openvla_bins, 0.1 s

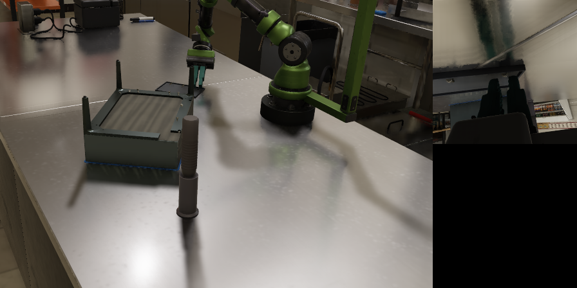R -66 -210 1715, -11 93 -35, 99 9 -7, 11. Camera 604, 5 -89 -44

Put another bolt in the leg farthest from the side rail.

128 129 128 128 128 128 30
